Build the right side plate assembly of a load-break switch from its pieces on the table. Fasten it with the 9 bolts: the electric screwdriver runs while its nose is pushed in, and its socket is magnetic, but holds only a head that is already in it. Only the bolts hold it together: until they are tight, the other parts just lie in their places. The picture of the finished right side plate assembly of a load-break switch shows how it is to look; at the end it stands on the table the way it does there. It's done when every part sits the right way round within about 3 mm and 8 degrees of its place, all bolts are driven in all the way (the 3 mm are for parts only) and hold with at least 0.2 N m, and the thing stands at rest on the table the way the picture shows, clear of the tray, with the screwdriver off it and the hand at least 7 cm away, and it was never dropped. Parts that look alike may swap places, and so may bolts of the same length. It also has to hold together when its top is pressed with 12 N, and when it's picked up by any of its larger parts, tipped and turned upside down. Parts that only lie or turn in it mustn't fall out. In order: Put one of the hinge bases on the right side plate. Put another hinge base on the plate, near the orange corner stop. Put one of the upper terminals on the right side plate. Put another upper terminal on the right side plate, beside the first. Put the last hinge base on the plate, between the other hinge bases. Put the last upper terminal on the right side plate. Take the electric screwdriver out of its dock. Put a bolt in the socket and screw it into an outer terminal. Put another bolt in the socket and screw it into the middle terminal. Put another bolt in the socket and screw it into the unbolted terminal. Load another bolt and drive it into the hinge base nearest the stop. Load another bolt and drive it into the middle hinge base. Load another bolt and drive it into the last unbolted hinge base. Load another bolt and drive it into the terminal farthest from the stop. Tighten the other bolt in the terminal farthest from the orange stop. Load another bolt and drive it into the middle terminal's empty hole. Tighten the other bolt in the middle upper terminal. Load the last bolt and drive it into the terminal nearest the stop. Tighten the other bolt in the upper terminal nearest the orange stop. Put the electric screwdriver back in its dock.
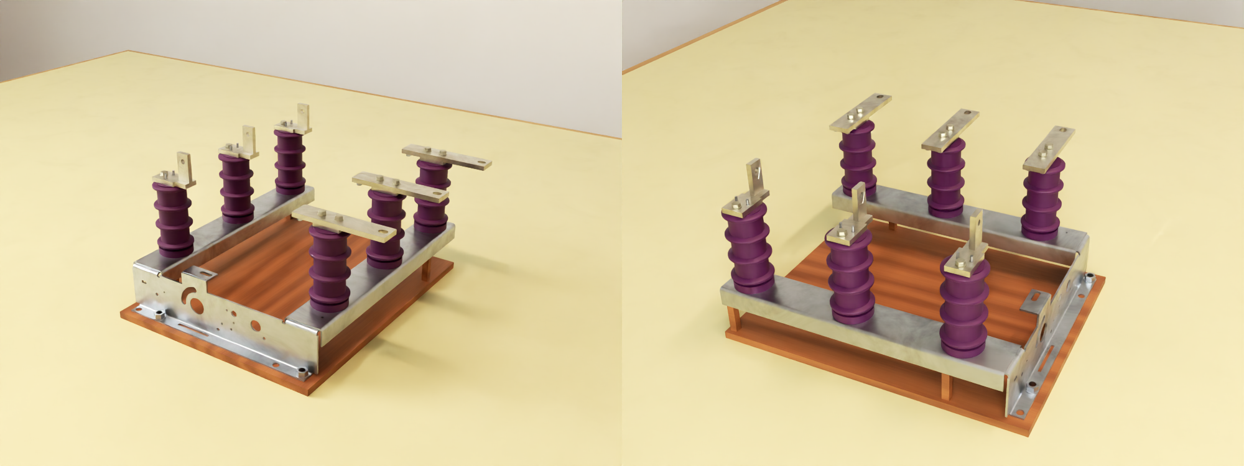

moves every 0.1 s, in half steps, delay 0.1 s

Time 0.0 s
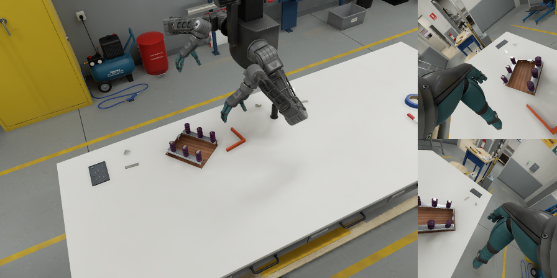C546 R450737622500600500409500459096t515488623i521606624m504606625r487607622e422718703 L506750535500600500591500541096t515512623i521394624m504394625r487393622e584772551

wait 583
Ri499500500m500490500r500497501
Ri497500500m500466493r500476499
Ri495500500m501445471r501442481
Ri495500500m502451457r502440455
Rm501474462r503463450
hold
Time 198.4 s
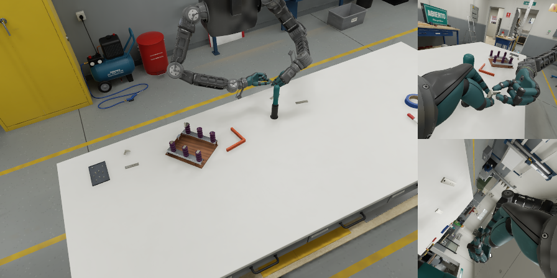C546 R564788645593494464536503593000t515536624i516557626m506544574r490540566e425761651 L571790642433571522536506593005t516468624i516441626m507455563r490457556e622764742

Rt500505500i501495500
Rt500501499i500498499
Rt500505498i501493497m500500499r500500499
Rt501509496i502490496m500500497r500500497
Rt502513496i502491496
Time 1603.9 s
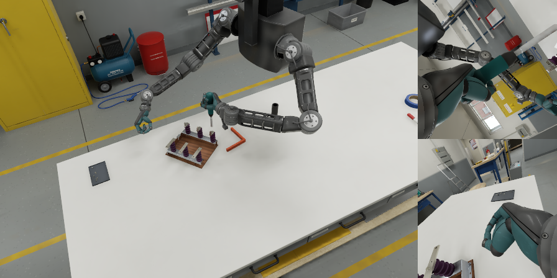C546 R385804564548558434414514450000t518539606i520550607m507543570r490541562e452755664 L463752563403502525475498403000t536437603i520465571m505466571r491468564e589747507

R500494500 L500490500r499490491
R500488500 L500478500m500489486
R500478500 L500456498
R500466500 L500436498
R500460500 L500418498
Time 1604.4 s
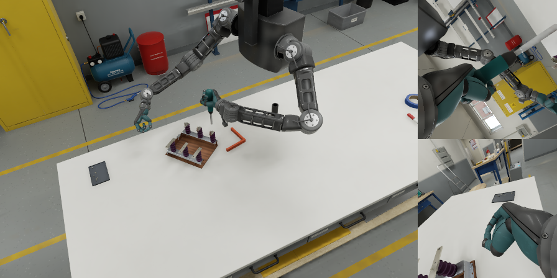C546 R386801564548558434414514450000t518539606i520550607m507543570r490541562e451755665 L463745563403502525475499403000t536437603i520465571m505466571r491468564e589744505

R500458498 L500404500
R498466499 L500396500
R498476500 L500396498
R500488500 L500406498
L500418500
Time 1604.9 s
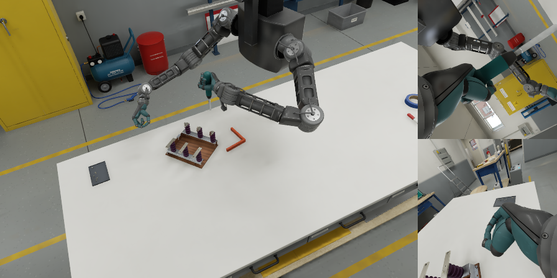C546 R385792564548558434414514450000t518539606i520550607m507543570r490541562e450754669 L463719563403502525475498403000t536437603i520465571m505466571r491468564e585732498

L500438500
L500458500
L500476500
hold
hold
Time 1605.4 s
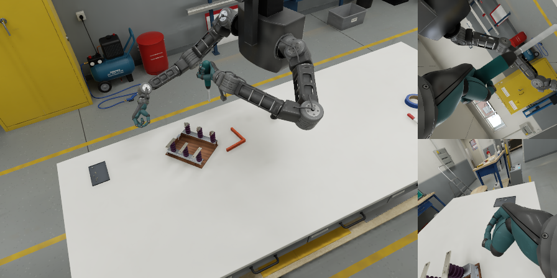C546 R385792564548558434414514450000t518539606i520550607m507543570r490541562e450754669 L463706563403502525475498403000t536437603i520465571m505466571r491468564e582725495

hold
hold
Lr500491490
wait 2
Lr499490491
B500500501
B500500506
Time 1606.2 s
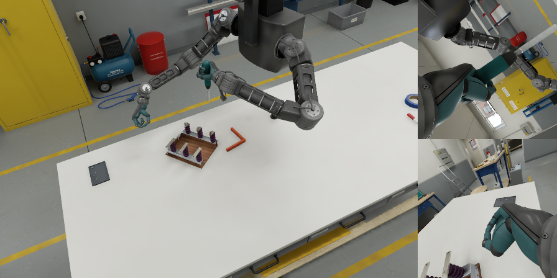C546 R385792564548558434414514450000t518539606i520550607m507543570r490541562e450754669 L463706563403502525475498403000t536437603i520465571m505466570r491468563e582725495

Lm501489486 B500499514
B500498523
B499498531
Lm500489486 B499498539
B500497546
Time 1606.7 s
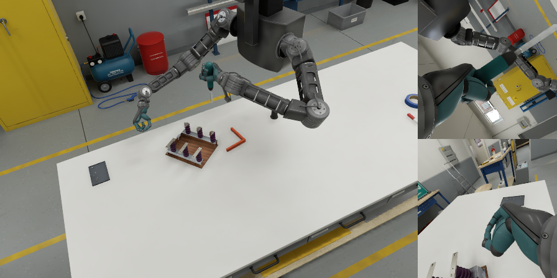C546 R389792553552558437418514445000t518539606i520550607m507543570r490541562e447754662 L467706558402502519481498402000t536437603i520465571m506466570r491468564e591725498

B499497553
B498496559
B498496564
B498496569
B498495574
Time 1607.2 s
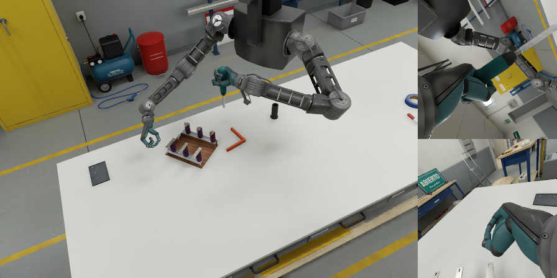C546 R408792523564558449431514429000t518539606i520550607m507543570r490541562e442754641 L483706543400502498502499400000t536437603i520465571m506466570r491468563e616725510

Lm499489486 B497495577
L500500500500500498500 B497495580
B497495581
Li501491486 B496496582
B495496582
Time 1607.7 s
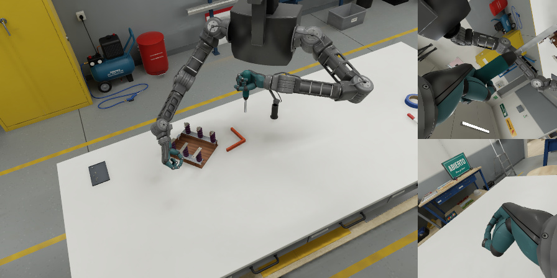C546 R444792488576558470455514412000t518539606i520550607m507543570r490541562e442754611 L510706529405503469531498405000t536437603i520465571m505466570r491468563e647725537

Lm500489487 B495496582
B496496580
B496497576
B496498573
B496498569
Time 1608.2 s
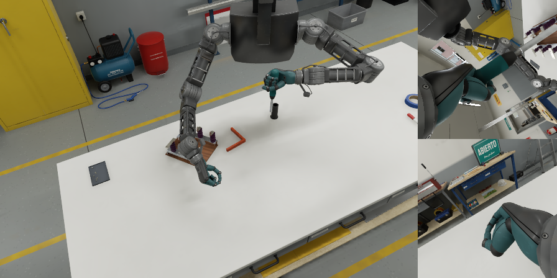C546 R492792465582558495484514402000t518539606i520550607m507543570r490541562e453754582 L542706524419502442558498419000t536437603i519465571m505466570r491468563e671725573

B496498564
Li502491486 B496498558
B496499552
B497500545
Lr499490492 B498499538
